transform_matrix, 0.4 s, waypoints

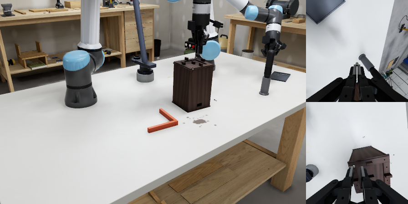R 372 30 252, 0 0 -100, 94 -34 0, 16. L 459 491 138, 32 -45 -83, 88 -18 44, 2. Camera 1212 -871 544, -72 55 -42, 61 79 0
right matrix: 0.340 0.940 0.002 0.372 0.940 -0.340 0.002 0.030 0.003 0.002 -1.000 0.252; gripper: 0.016
left matrix: 0.346 0.882 0.319 0.459 0.874 -0.180 -0.451 0.491 -0.340 0.435 -0.834 0.138; gripper: 0.002

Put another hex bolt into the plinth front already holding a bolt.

right matrix: 0.347 0.938 -0.003 0.426 0.938 -0.347 0.002 0.076 0.001 -0.003 -1.000 0.280; gripper: 0.013
left matrix: 0.912 0.361 0.193 0.464 0.401 -0.691 -0.602 0.404 -0.085 0.627 -0.775 0.187; gripper: 0.001
